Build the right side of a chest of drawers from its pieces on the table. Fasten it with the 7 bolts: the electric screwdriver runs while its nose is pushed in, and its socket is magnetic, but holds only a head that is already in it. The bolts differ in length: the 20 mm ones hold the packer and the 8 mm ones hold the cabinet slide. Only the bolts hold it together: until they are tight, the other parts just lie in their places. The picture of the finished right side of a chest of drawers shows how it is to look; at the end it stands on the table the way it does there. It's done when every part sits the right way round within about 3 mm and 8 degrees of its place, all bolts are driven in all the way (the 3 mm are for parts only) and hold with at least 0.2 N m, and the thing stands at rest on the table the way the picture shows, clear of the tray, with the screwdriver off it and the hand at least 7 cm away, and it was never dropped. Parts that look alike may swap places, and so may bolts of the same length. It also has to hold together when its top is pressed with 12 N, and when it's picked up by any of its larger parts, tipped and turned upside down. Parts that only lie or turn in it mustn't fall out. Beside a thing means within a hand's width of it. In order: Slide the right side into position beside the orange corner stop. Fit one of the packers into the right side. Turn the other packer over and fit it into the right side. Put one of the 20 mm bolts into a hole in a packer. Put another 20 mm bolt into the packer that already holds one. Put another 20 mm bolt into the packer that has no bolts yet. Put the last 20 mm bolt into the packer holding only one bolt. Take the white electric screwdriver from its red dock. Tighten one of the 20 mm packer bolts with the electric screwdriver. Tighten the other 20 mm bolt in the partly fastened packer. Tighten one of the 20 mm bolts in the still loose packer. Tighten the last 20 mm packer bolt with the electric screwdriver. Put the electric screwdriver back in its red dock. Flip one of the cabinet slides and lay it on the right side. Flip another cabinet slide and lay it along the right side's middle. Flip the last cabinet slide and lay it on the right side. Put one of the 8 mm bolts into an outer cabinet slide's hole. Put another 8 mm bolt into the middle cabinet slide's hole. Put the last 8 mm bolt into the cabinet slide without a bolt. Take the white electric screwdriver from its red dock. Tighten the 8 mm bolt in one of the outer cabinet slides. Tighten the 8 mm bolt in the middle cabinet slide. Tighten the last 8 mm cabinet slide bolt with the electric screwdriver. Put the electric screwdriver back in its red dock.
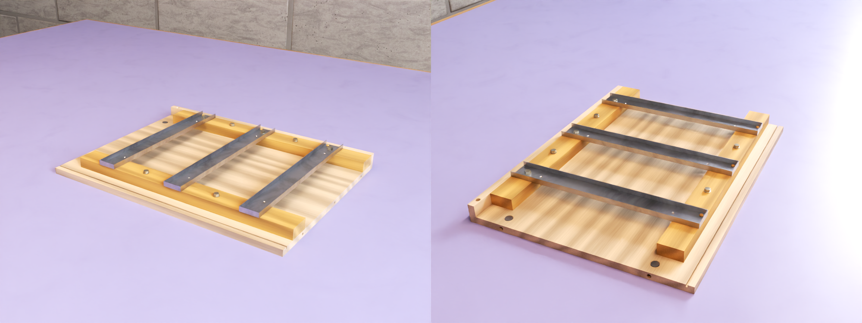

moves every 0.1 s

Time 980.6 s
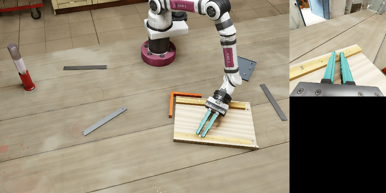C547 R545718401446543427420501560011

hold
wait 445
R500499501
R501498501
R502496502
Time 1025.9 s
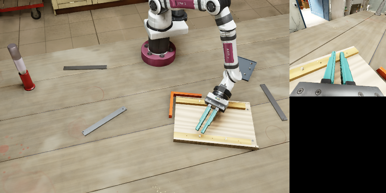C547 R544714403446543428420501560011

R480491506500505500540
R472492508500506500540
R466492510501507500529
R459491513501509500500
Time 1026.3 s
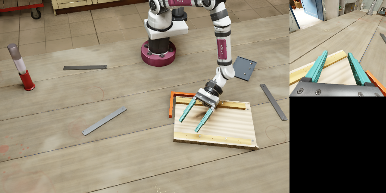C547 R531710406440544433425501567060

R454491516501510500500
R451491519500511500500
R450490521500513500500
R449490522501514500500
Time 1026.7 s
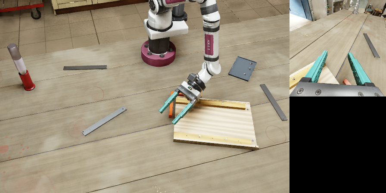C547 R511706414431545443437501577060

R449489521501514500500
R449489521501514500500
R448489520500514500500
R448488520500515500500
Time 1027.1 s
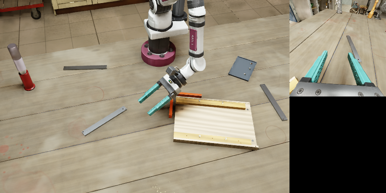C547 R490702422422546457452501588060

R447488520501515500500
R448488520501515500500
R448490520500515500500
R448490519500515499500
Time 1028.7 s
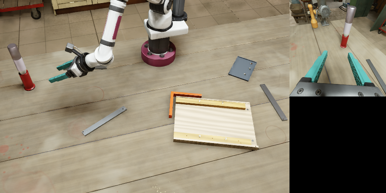C547 R403687452417551520524500597060

R451494521500509500500
R451494522500509500500
R451494523500509500500
R455494522500508501500
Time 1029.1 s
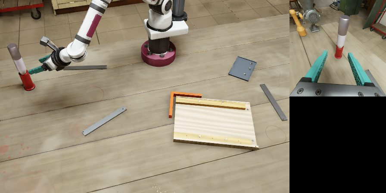C547 R383684462421552531537500593060

R462494519500506501500
R472495514500504501500
R482497509
R491499505500501501500
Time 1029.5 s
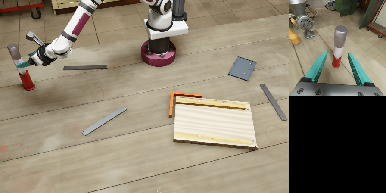C547 R373683467422552536542500591060

hold
R499500500
hold
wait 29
R499500501
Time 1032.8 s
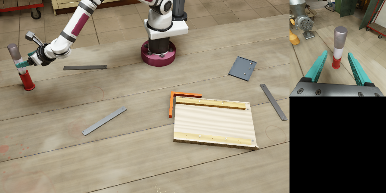C547 R373683467422551536542500591060

R496502502
R492506504
R488510507
R485512509
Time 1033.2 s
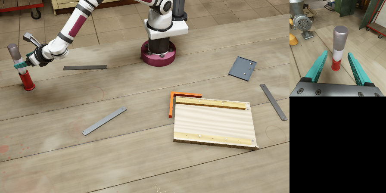C547 R369686469422552536542500591060

R483512510
R484512509
R485510508
R488509506
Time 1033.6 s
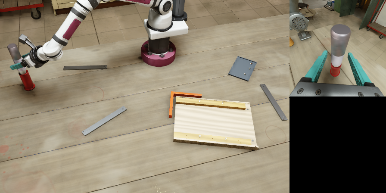C547 R362690473422552536542500591060

R491506504
R494503502
hold
hold
R500500500500500500460
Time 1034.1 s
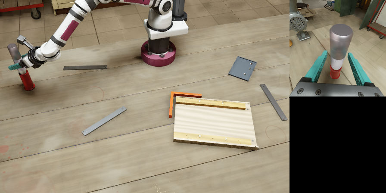C547 R360692474422552536542500591060

R500500500500500500460
R500500500500500500460
R500500500500500500460
R500500500500500500461
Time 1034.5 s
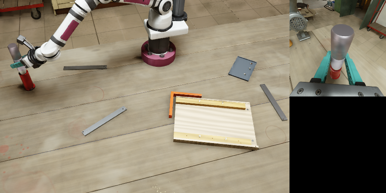C547 R360692474422551536542500591036

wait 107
R500497500
R500494500
R500486500
R500479500
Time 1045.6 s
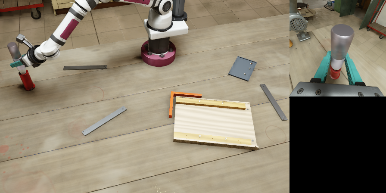C547 R360689474422552536542500591036

R500470500
R499464500
R499460500
R500458499
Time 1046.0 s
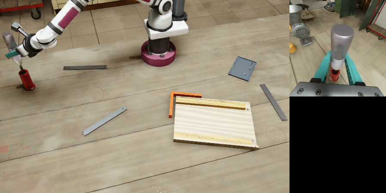C547 R360676474422552536542500591036

R505462497497502500500
R512470493493504499500
R522483488488507498500
R532497484484511497500
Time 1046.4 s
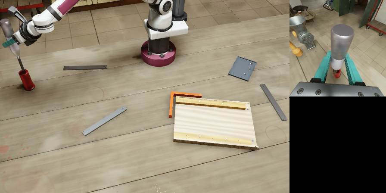C547 R365664471425557535547508588036

R541509479480514495500
R547516477478516494500
R551518476478518493500
R552518477479519492500
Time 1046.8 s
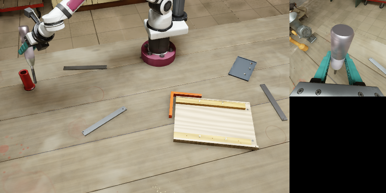C547 R384669462437571530565528571036

R552519477480519491500
R552518477482519490500
R554519478484520489500
R555518479485520489500
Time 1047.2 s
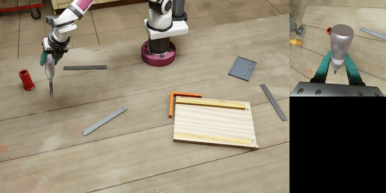C547 R405677453454586524585533542036

R554516480486520489500
R554513479487521489500
R555512478489521488500
R556512477491521487500
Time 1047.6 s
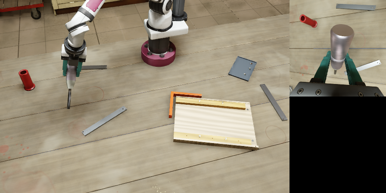C547 R428682444474595518596525510036

R555512478492521487500
R556511479493522487500
R556509479495522487500
R557507479496522486500
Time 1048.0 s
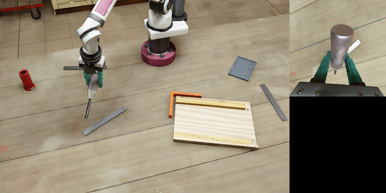C547 R451687435495599513597507479036

R557506480497521485500
R557504482498521485500
R556502481500521485500
R557500480502522485500
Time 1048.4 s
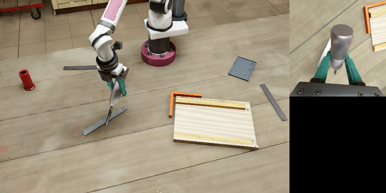C547 R474689427518598509586488451036

R556500480503521484500
R556500481504521484500
R556498482505521484500
R557497482507521484500
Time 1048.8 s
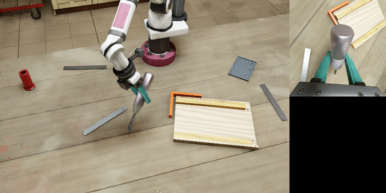C547 R497689419541591506564476427036

R557496481509520483500
R557496480510520482500
R557495480511519482500
R556493481513519482500
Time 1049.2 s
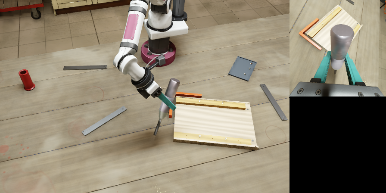C547 R521687410562578504536476410036

R555492482515518482500
R554493482515518482500
R549494484515515484500
R540496486513513486500
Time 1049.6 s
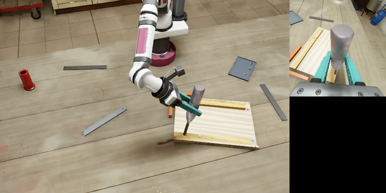C547 R542684403579561502510491401036

R527497490510509490500
R515499494506506494500
R507500498503503497500
hold
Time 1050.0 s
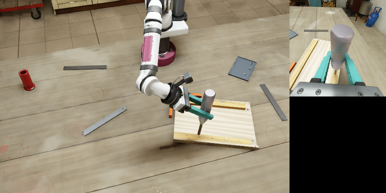C547 R550684400585553500500500400036

hold
hold
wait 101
R501501499
R503503498
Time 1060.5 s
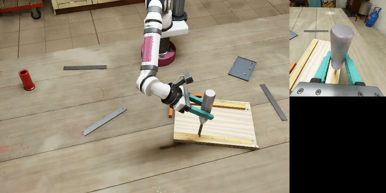C547 R551684400585553500500500400036

R503503499
hold
hold
hold
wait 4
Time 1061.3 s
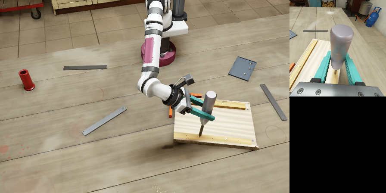C547 R552685400585553500500500400036

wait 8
R500500500
R500501500
R499502500
hold
hold
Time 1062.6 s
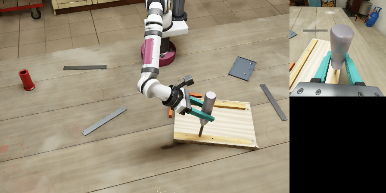C547 R551686400585553500500500400036

R500500500
hold
R500501500
hold
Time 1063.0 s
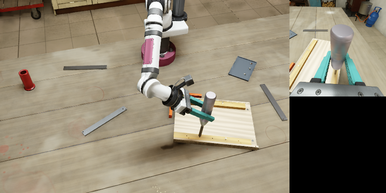C547 R551686400585553500500500400036

hold
R500502500
R500503500
hold
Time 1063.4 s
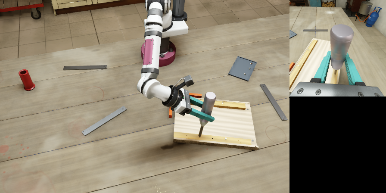C547 R551686400585552500500500400036

R500502500
R500502500
R500503500
hold
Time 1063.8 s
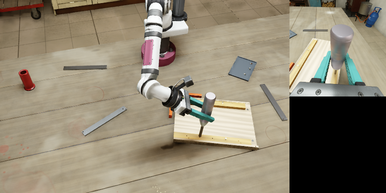C547 R551687400585552500500500400036

hold
hold
hold
hold
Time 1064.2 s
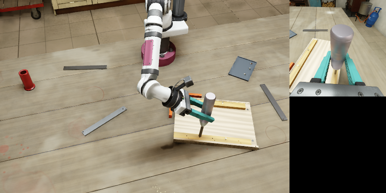C547 R551687400585552500500500400036

hold
hold
hold
hold
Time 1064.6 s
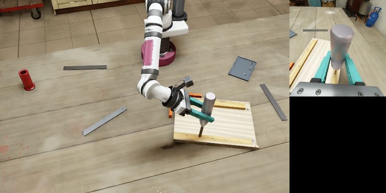C547 R551687400585552500500500400036

hold
hold
hold
hold
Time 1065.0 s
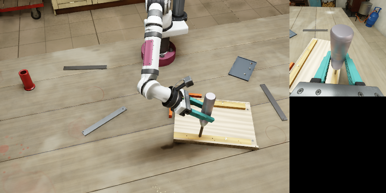C547 R551687400585552500500500400036

hold
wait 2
R500502500
hold
hold
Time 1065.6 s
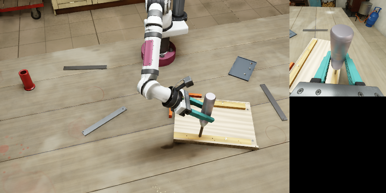C547 R551687400585552500500500400036

hold
hold
hold
R500502500
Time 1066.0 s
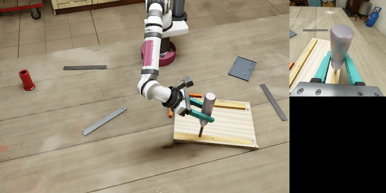C547 R551687400585552500500500400036

hold
hold
hold
hold
